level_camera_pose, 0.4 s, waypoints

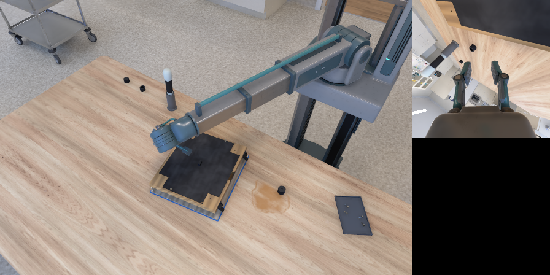R -177 906 779, -15 74 65, -45 54 -72, 42. Base. Camera 1032, -1 76 65, 100 2 0
R456727445485574565455554428042 B500500500

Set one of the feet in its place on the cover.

R453727457494583555419528449042
